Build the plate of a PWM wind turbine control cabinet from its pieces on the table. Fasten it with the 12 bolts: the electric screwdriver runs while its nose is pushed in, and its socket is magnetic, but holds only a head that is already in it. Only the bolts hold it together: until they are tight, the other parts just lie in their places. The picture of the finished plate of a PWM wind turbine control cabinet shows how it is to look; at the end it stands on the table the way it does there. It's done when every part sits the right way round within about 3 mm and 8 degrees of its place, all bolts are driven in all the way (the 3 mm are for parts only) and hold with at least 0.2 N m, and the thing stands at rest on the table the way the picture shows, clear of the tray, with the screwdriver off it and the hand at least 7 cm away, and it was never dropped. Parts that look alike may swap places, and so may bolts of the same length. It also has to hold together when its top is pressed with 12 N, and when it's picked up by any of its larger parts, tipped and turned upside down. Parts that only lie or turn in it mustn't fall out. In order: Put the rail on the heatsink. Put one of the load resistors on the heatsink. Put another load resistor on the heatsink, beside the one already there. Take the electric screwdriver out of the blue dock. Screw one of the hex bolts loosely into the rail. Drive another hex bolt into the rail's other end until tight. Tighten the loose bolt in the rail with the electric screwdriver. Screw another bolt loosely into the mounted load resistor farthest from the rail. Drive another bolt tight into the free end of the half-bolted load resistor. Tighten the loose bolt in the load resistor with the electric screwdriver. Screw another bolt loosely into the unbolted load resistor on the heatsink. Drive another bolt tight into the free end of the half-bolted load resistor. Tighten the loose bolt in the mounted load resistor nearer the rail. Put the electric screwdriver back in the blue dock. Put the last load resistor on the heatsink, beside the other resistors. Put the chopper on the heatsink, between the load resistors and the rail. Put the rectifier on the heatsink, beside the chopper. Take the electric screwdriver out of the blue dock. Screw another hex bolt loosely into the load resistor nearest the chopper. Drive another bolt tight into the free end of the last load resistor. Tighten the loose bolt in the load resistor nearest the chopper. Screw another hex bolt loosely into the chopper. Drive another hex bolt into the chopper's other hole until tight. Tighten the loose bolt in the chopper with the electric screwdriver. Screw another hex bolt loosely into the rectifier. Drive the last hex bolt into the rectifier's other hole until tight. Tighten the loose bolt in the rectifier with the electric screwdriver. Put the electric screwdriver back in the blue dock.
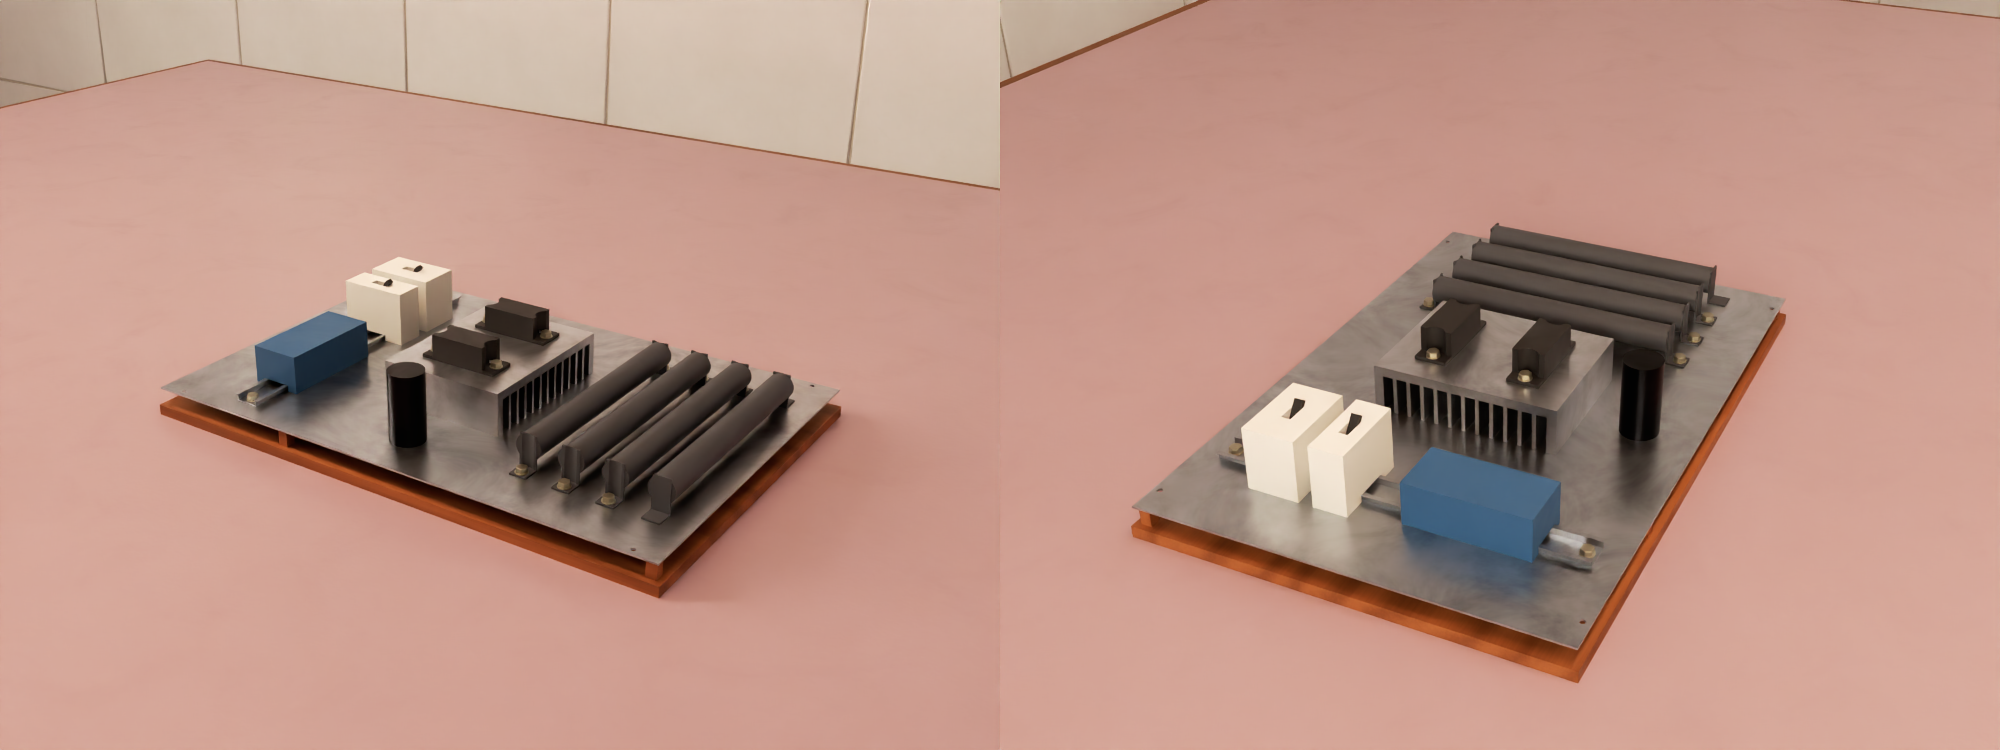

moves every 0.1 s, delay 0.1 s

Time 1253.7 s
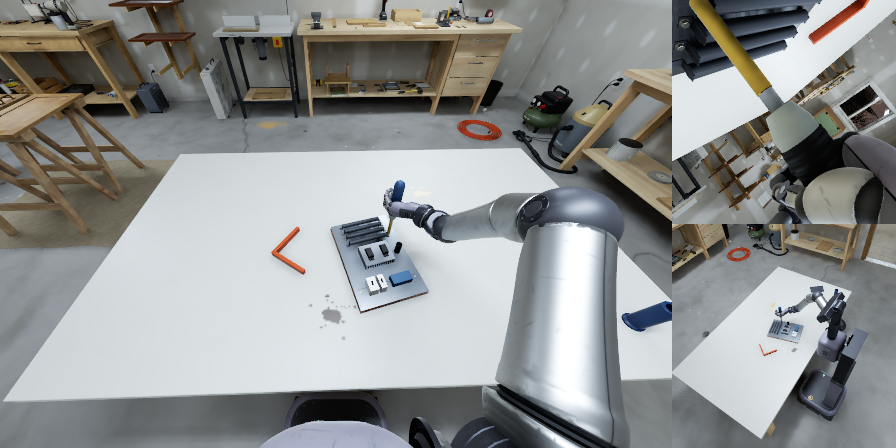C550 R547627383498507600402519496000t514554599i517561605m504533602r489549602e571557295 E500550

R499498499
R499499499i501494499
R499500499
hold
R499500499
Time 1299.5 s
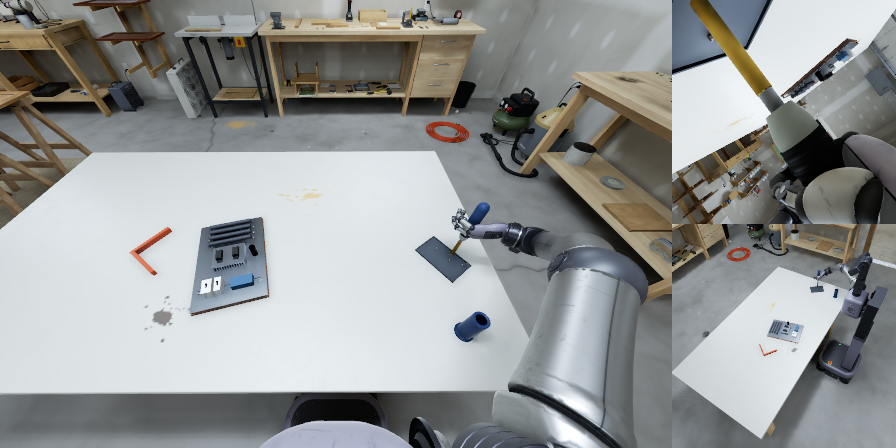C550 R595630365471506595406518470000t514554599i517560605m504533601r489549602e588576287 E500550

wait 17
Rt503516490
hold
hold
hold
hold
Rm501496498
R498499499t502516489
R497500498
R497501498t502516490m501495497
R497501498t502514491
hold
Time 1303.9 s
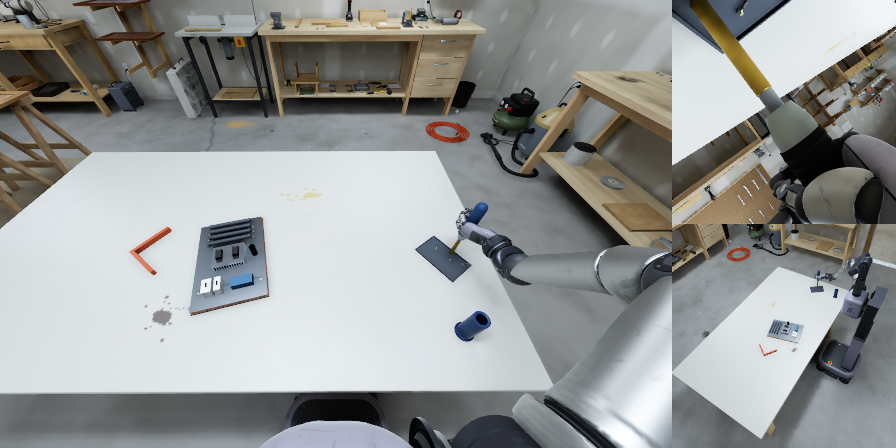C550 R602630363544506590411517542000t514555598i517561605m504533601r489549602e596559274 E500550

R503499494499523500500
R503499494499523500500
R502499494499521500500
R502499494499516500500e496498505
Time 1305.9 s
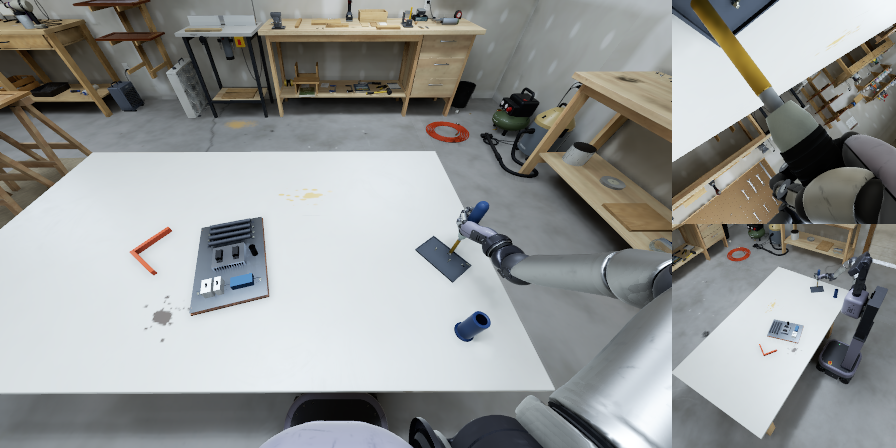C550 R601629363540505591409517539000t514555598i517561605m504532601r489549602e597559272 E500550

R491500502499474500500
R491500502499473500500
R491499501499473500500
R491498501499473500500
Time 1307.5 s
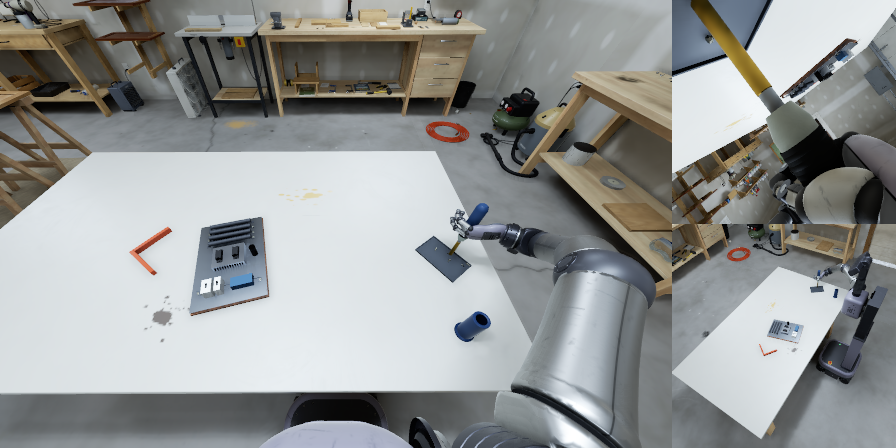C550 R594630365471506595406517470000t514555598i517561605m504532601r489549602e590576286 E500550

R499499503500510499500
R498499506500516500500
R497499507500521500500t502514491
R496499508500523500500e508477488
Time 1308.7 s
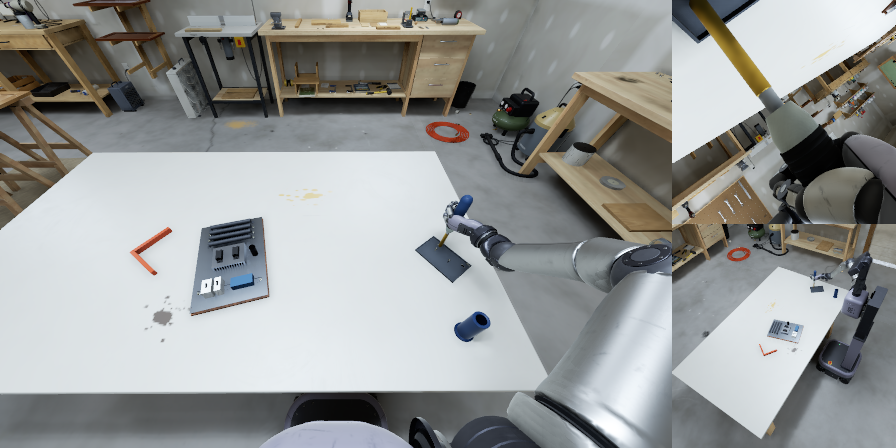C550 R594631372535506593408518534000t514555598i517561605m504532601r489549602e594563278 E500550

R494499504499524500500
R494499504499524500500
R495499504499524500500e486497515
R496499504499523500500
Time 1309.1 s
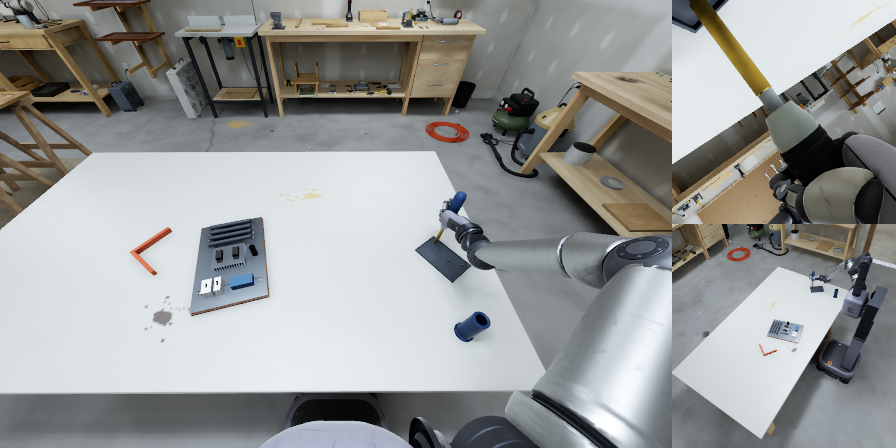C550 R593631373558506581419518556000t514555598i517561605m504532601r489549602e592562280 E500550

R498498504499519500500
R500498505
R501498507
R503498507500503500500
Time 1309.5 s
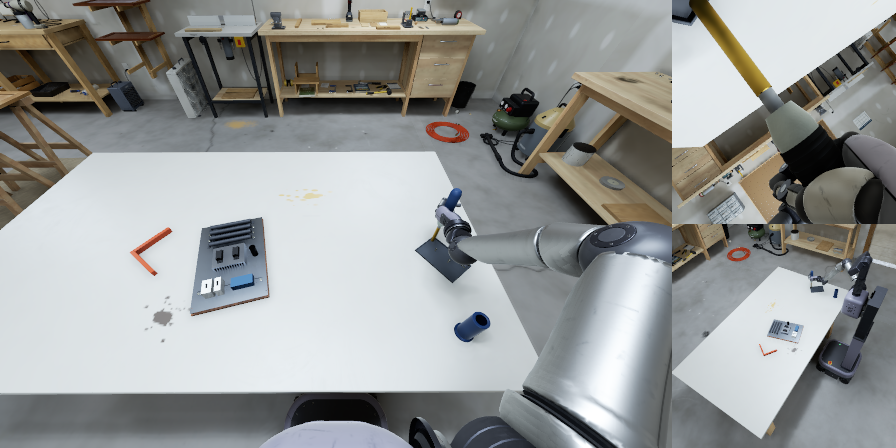C550 R594631375572506569431518570000t514555598i517561605m504532601r489549602e587561285 E500550

R503498506m501496498
R502498504500501501500
hold
hold
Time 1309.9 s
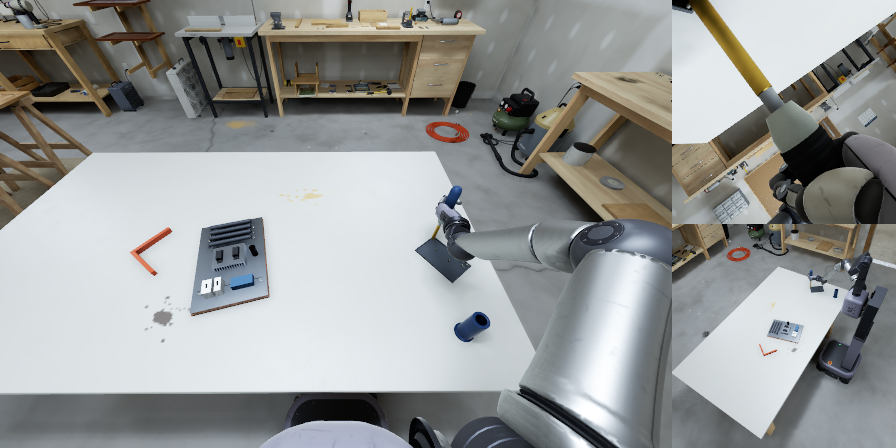C550 R595631377574506567433518572000t514555598i517561605m504532602r489549602e586562287 E500550

hold
hold
hold
hold
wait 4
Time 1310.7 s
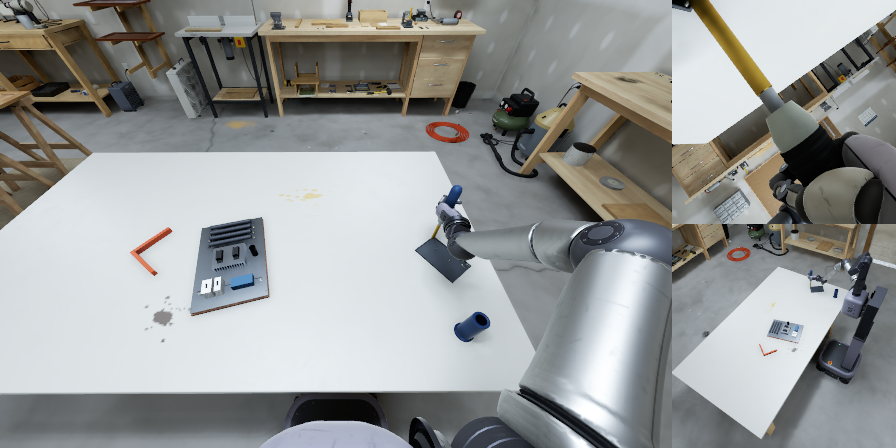C550 R595631377574507567433518572000t514555598i517561605m504532602r489549602e586562287 E500550

hold
R499498499
hold
R499496498
R498494496501499501500
R498493495
R498491495
R498491496
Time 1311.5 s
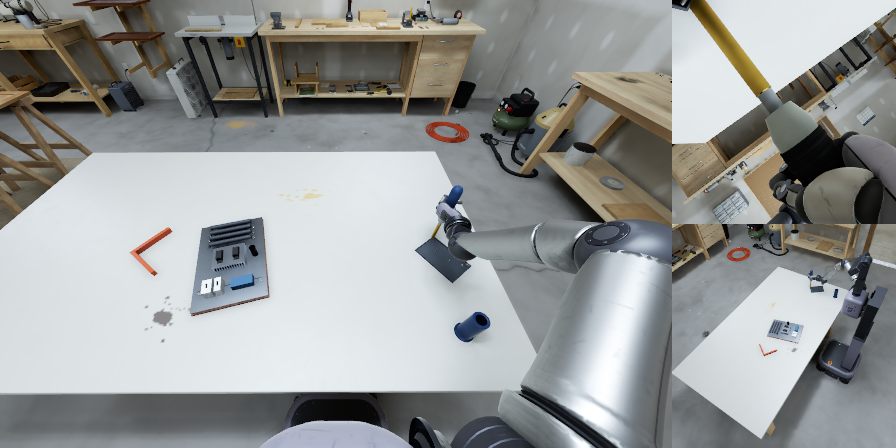C550 R595630376573507568432517571000t514555598i517561605m504532601r489549602e587561286 E500550

hold
R499496498
hold
hold
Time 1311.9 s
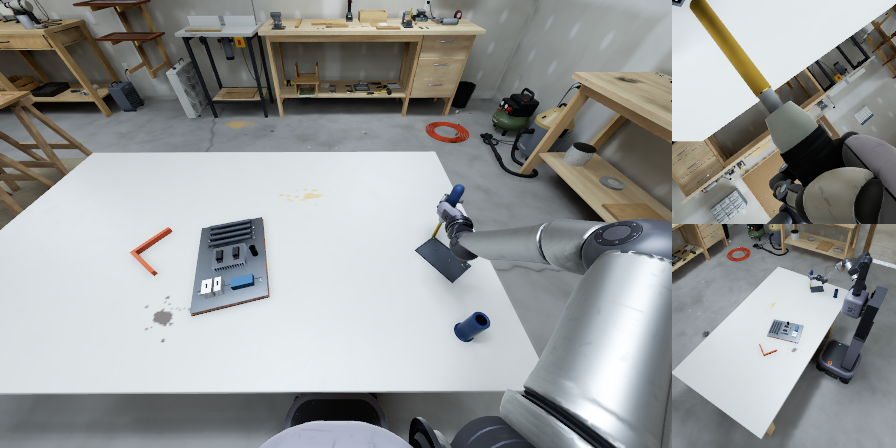C550 R594628376573506568432517571000t514555598i517561605m504532601r489549602e587560285 E500550

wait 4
Re488493507
Re479488513
Re472486517
Re474488515
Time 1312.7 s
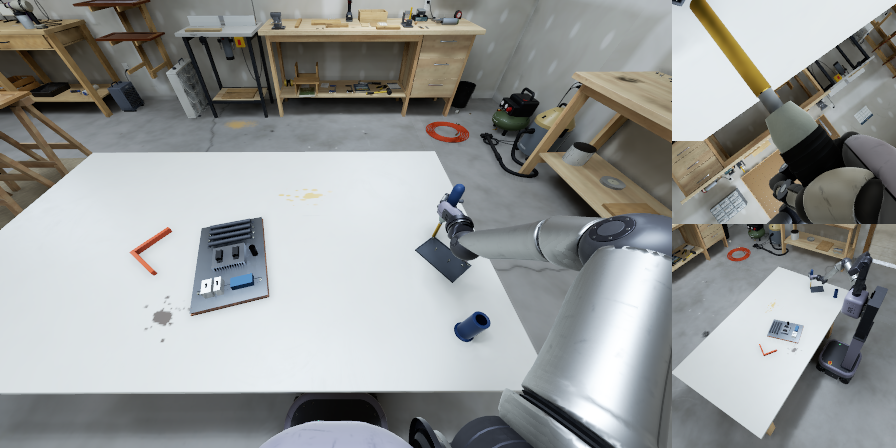C550 R594628376573507568432517571000t514555598i517561605m504532601r489549602e584558286 E500550

hold
hold
hold
hold
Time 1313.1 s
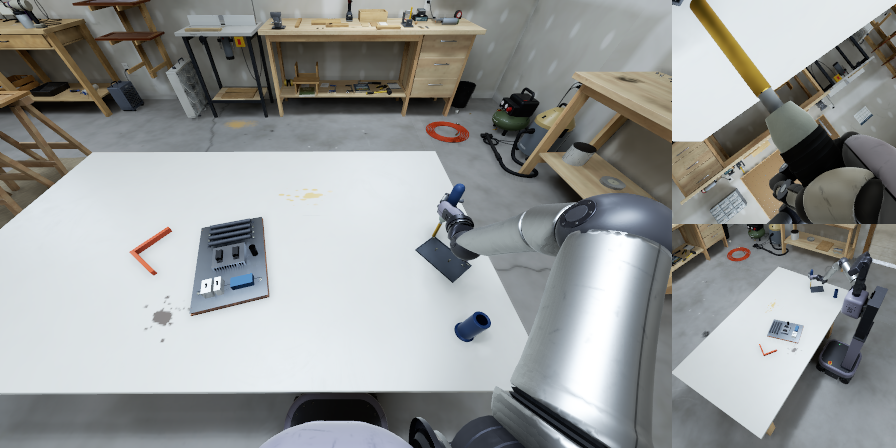C550 R595628376573506568432517571000t514555598i517561605m504532601r489549602e578555290 E500550

Rt503514492
hold
Rt503514491
Rt503517489
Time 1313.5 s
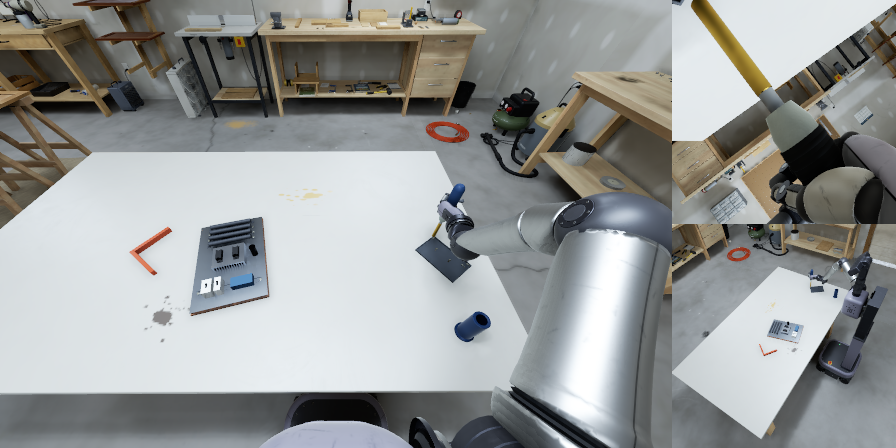C550 R594628376573506568432517571000t514553599i517561605m504532601r489549602e578555290 E500550

hold
R498498499499500500500t502515491
R497498498498498500500t502514491i500493499
R496499496497495499500
R494500493496490498500t503516489
R492501490494485497500t502515491
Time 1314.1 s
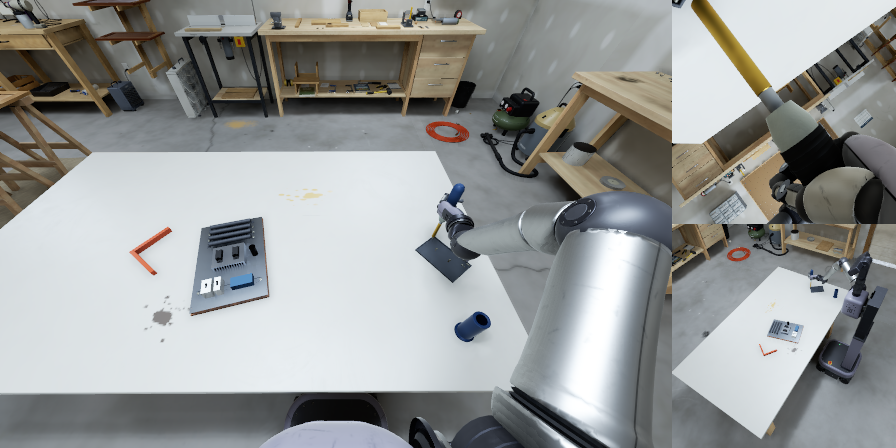C550 R594628375572507569431518570000t514555598i517561605m504532601r489549602e578554290 E500550

R490502488492482496500t502514491
R489502488491479496500
R489503487490478495500
R489502487490477495500
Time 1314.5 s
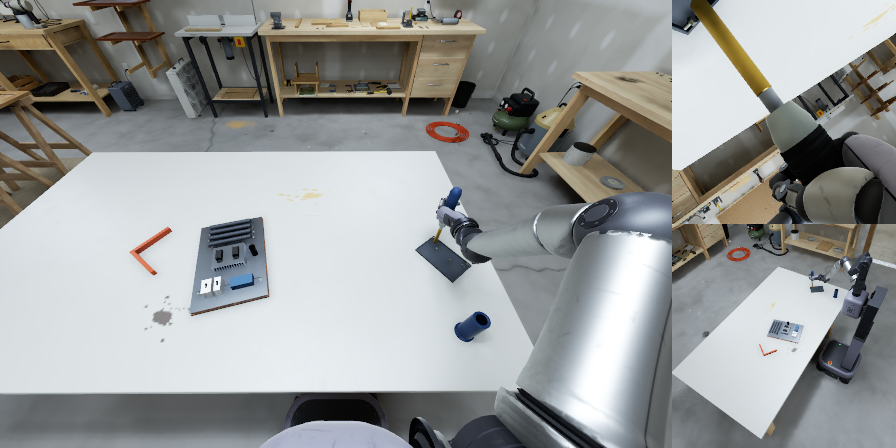C550 R591629373558510581420526555000t514555598i518561605m504532601r489549602e580552287 E500550

R489503487490477495500
R490502487490477495500
R490502488490477495500
R489503487489478495500
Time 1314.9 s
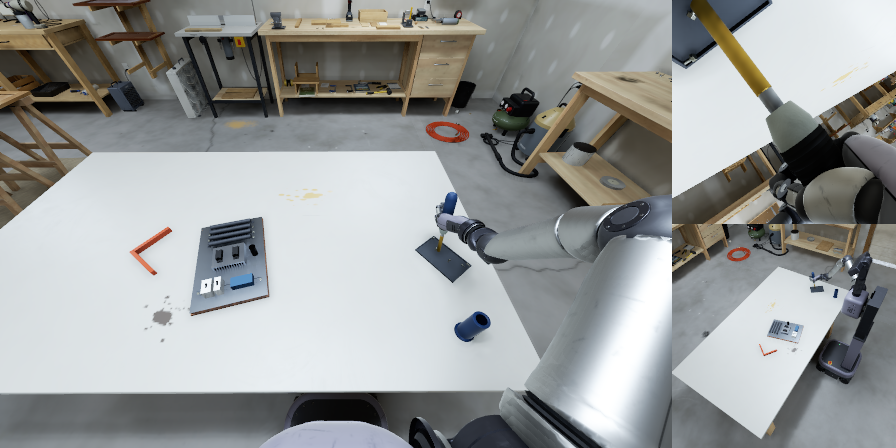C550 R587630370537516591411535530000t514555598i518561605m504532601r489549602e583550284 E500550

R488503488489477495500
R488502488490477494500
R488502488491477494500
R489503488492477492500
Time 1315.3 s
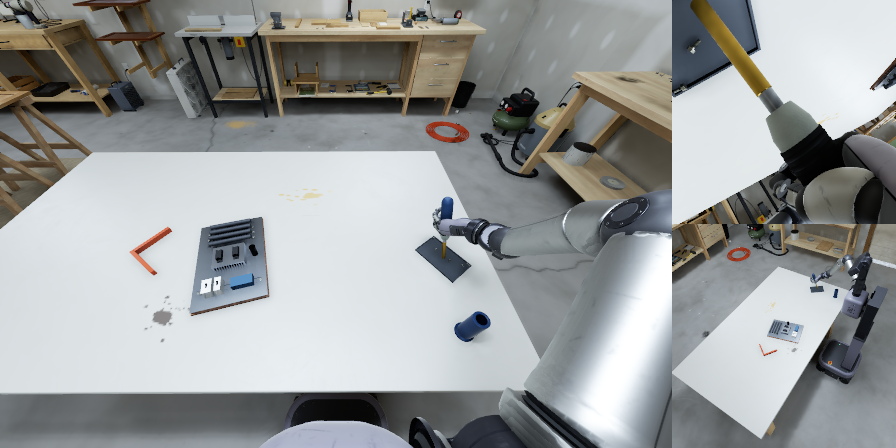C550 R583632366515525596409542503000t514555598i518561605m504532601r489549602e581548284 E500550

R489503488494477491500
R489503489495477490500
R488503489496477490500
R488503489496477490500
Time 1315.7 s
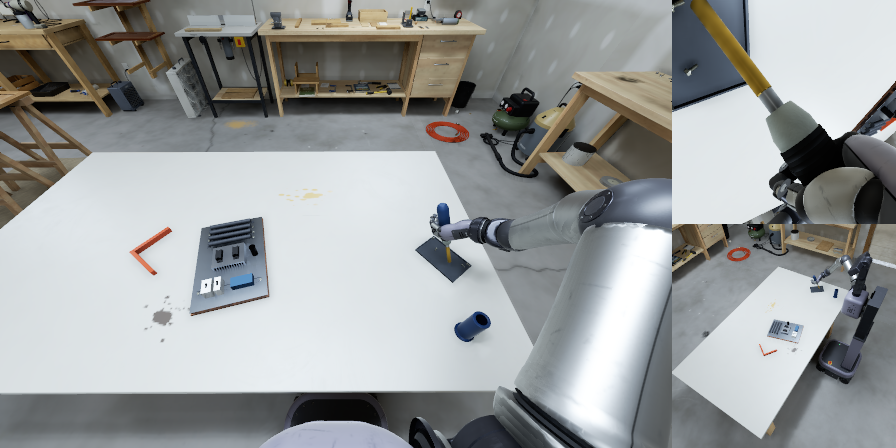C550 R579633363493532595416550477000t514555598i518561605m504532601r489549602e577547287 E500550

R487503489497477490500
R488503489497477489500
R488502490497477489500
R488502490497477489500e487501508
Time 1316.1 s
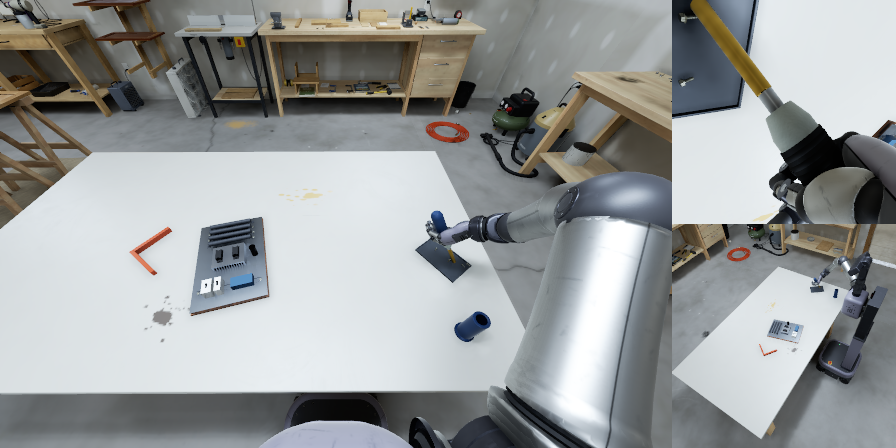C550 R575635359474537589431557456000t514555598i518561605m504532601r489549602e572548290 E500550

R488503489497478489500
R488503489497478489500
R488503489498477489500t502513492
R487503489499477489500
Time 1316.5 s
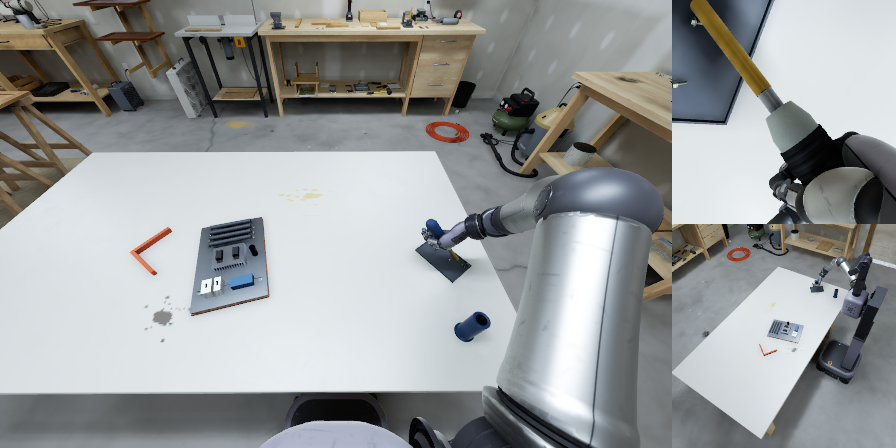C550 R571637356457544579451563439000t514555598i518561605m504532601r489549602e568548293 E500550

R487503490500477489500
R487503490502477490500t502514491
R488503490503477490500
R488503489504477490500
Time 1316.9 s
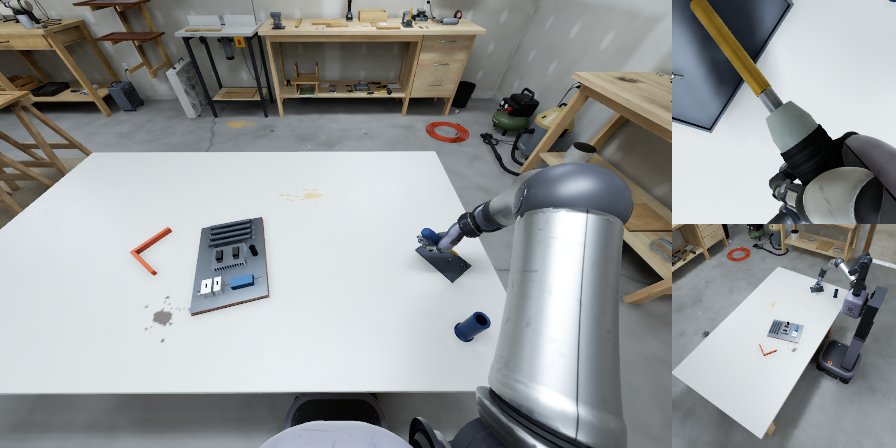C550 R567638353444549567476567430000t514555598i518561605m504532601r489549602e563548295 E500550

R487503489504477490500
R487502490505477490500
R487502490505477489500
R488503490505477489500
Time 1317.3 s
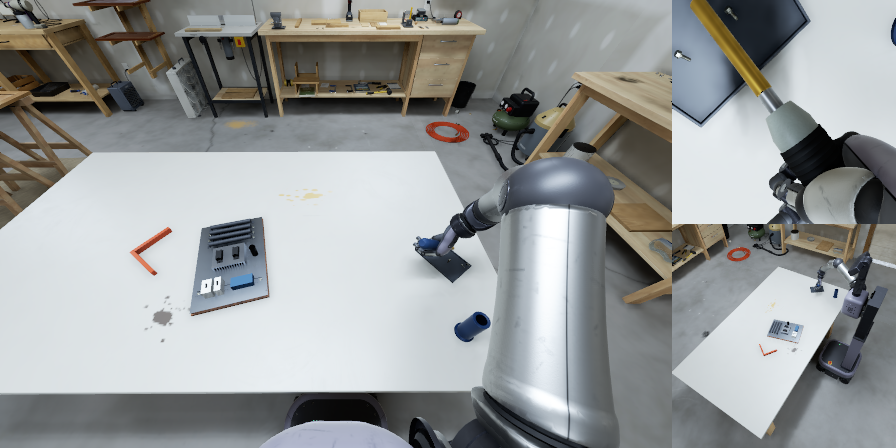C550 R563640349434553554501572430000t514555598i518561605m504532601r489549602e559547296 E500550

R488504491505478490500
R489508492505479491500
R491512493505481492500
R494519495504484494500e498508504
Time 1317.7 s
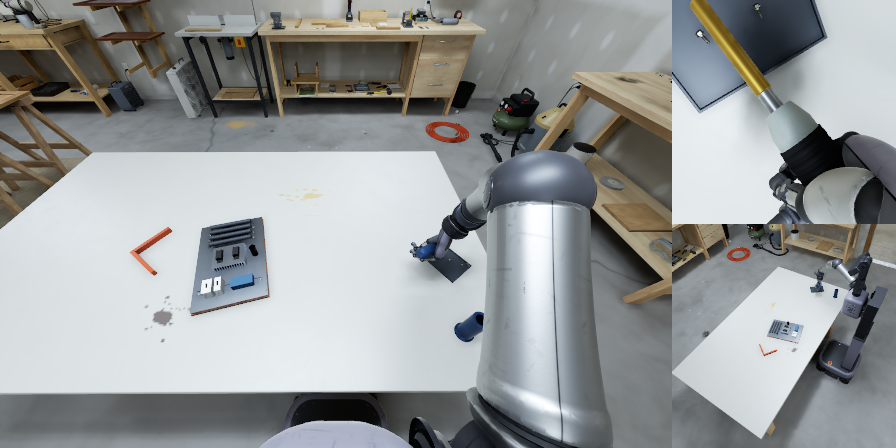C550 R559642346429558540526574438000t514555598i518561605m504532601r489549602e554546297 E500550

R497524497504486495500
R500526499504487495500
R500525499504489496500t502513492e498518508
R499521500504491497500
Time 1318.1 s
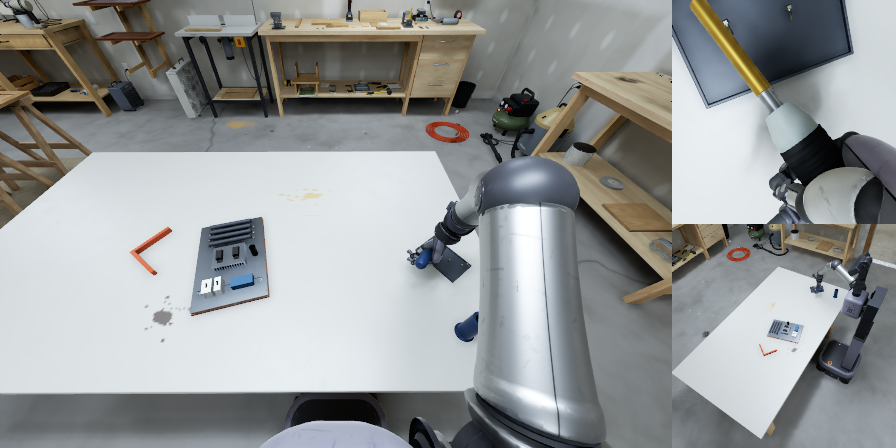C550 R558649345426560530540575447000t514555598i518561605m504532601r489549602e553549298 E500550

R499515500503494497500e494513507
R499509500502496498500t502514491
hold
hold
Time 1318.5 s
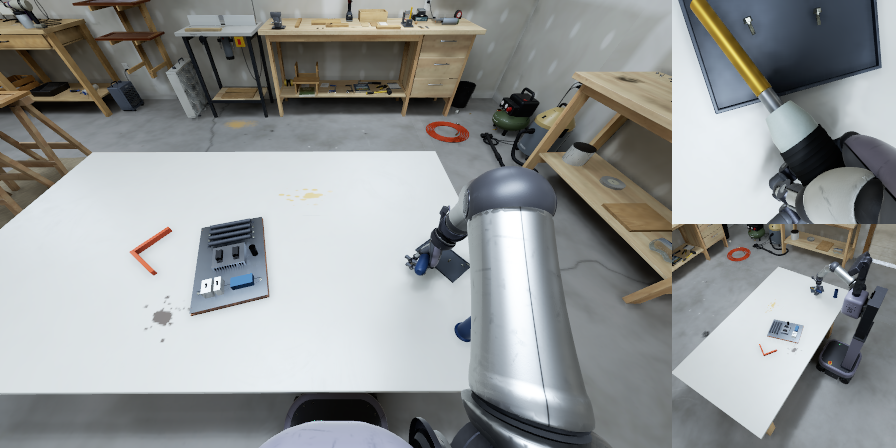C550 R558655345425561526546576454000t514555598i518561605m504532601r489549602e552554300 E500550

hold
Rt502513492
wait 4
Rt502514491
hold
hold
hold
Rt502513492
hold
R500499500500500499500
R500500502
R500501503
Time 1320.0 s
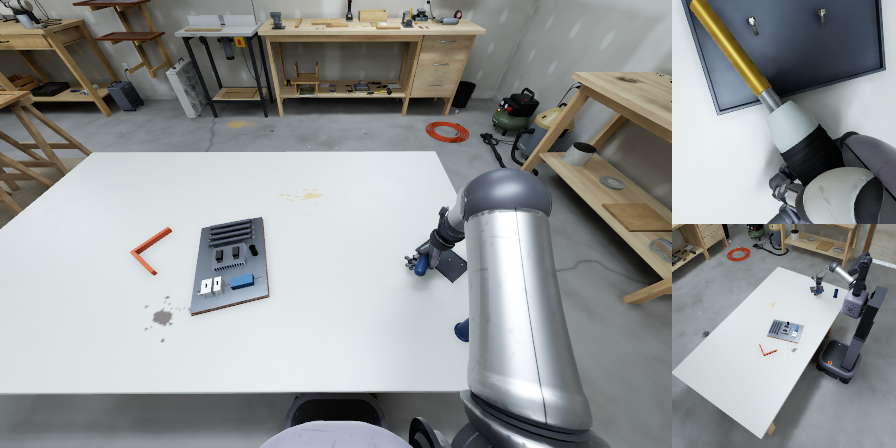C550 R558656346425561526547576454000t514555598i518561605m504532601r489549602e552554301 E500550

R499502503
R499502502500500499500
hold
hold
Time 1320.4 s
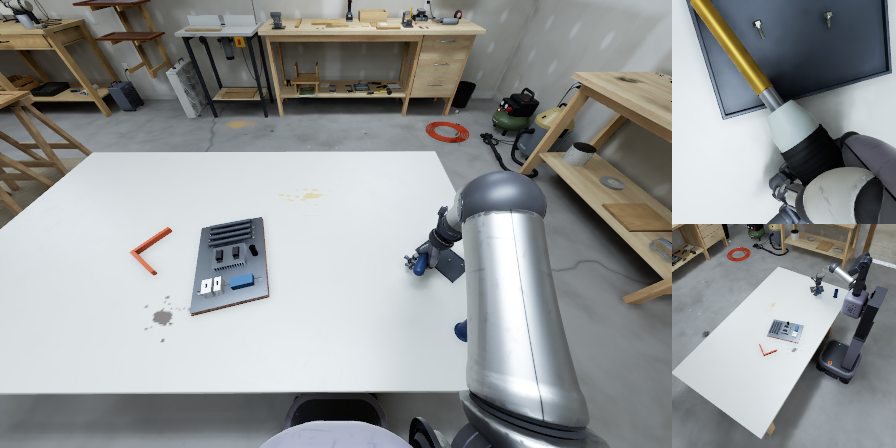C550 R558657347426562526547576454000t514555598i518561605m504532601r489549602e552556301 E500550

hold
hold
hold
hold
